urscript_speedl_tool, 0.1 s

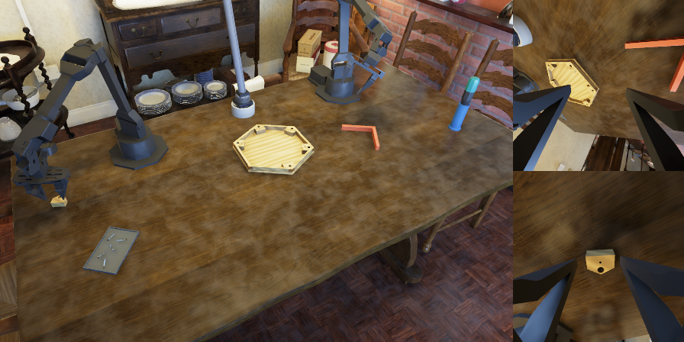R -632 813 811, -1 99 13, -100 0 -7, 51. L 352 667 1241, -48 85 -22, 85 39 -34, 66. Camera 1619, 0 66 75, 100 0 0

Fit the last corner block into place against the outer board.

speedl(in_tool([0.012, 0.006, 0.024, -0.02, 0.02, 0.01]), a=5) # right
rq_move(58) # right
speedl(in_tool([0.000, 0.000, 0.000, 0.00, 0.00, 0.00]), a=5) # left
rq_move(2) # left
